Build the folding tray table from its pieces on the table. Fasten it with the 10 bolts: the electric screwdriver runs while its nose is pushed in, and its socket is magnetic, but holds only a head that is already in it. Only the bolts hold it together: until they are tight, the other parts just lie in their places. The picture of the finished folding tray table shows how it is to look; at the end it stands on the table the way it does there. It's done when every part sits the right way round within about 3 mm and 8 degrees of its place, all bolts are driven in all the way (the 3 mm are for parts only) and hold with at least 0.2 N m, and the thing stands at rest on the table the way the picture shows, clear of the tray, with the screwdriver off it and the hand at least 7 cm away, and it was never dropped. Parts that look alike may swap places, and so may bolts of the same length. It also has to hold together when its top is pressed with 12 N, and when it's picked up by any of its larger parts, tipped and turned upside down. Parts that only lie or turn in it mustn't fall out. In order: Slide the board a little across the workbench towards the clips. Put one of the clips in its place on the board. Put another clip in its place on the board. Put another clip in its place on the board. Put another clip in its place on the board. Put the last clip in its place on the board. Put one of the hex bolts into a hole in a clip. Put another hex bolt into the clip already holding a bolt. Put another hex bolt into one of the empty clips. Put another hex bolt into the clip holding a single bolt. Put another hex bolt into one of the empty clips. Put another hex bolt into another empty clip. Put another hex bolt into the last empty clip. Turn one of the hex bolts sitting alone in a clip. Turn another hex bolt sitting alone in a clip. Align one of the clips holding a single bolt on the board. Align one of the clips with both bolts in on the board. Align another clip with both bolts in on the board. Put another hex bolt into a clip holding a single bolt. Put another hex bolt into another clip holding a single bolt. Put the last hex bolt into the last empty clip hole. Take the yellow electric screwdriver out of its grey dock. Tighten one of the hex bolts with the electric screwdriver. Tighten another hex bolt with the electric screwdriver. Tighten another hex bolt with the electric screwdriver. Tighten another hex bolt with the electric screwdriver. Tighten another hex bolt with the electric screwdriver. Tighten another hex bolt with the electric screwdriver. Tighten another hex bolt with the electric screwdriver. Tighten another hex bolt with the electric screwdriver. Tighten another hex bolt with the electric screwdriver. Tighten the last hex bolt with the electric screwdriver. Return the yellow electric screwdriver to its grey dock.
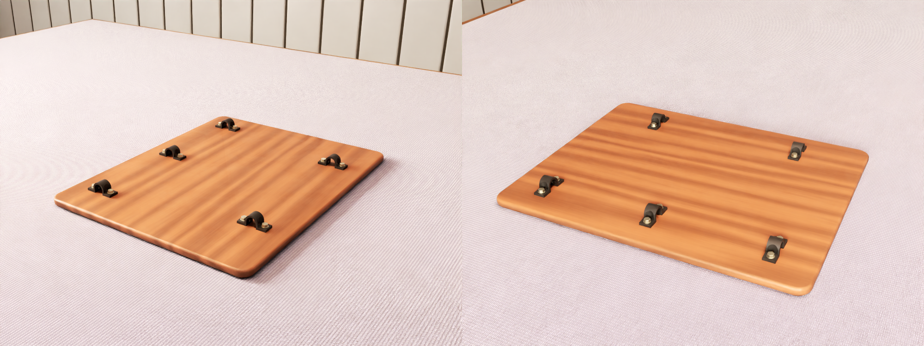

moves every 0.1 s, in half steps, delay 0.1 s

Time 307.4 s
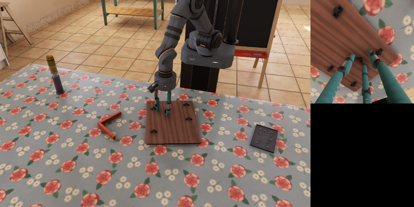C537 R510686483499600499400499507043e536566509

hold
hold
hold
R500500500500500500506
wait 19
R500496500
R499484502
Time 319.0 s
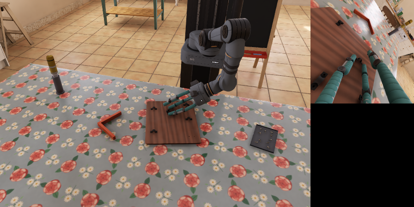C537 R516685482415553503447415502050e579587479

hold
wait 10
R503498499
R504486499
R509470499496502499500
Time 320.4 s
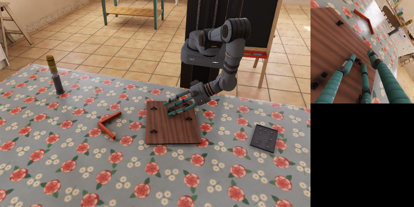C537 R517684482415553503447415502051e579586480

R513454500487508496500
R511454499476516490473
R504470499467524485500
R498488499459532483500
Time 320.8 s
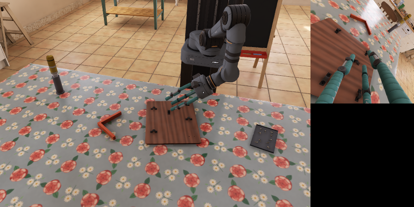C537 R519675482421561503442423526037e577573489

R496498499455538482500
R496502499454542479500
R496502501454544479500
R496502499454546479500e468472540
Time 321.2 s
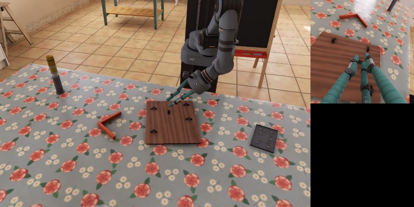C537 R518675482431572503445444562024e569565496

R496504499457548478500
R498504499461548477500
R496504499463550478500
R496504499465552477500
